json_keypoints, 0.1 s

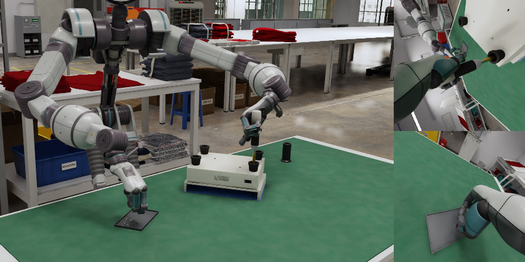R 915 -243 33, 0 7 -100, 100 4 0, 0, tips 24 50 133, 28 66 135, 9 55 85. L 952 209 253, 83 -31 -45, 43 88 18, 0, tips 84 -118 98, 31 -52 101, 7 -52 91. Base. Camera 2296 -789 715, -84 47 -26, 48 88 3
{"right": {"points": [915.4, -251.0, 152.5, 905.2, -243.5, 32.8, 925.2, -242.7, 32.8], "thumb": [23.9, 49.9, 133.0], "index": [27.7, 66.3, 134.9], "middle": [8.8, 54.6, 84.8]}, "left": {"points": [851.5, 247.0, 307.5, 956.0, 218.0, 255.2, 947.4, 200.4, 251.5], "thumb": [84.3, -117.9, 97.8], "index": [30.9, -52.3, 100.9], "middle": [6.6, -52.1, 90.9]}, "base": [0.0, 0.0, 0.000]}

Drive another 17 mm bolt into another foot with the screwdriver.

{"right": {"points": [915.0, -251.2, 152.4, 904.5, -243.7, 32.6, 925.1, -242.8, 32.6], "thumb": [24.9, 50.9, 132.0], "index": [27.6, 64.5, 134.0], "middle": [8.9, 54.6, 85.3]}, "left": {"points": [851.7, 246.5, 308.3, 956.1, 217.6, 255.6, 947.5, 199.9, 252.0], "thumb": [82.9, -118.3, 98.4], "index": [31.4, -53.0, 94.7], "middle": [7.2, -54.0, 84.9]}, "base": [0.0, -0.1, 0.000]}
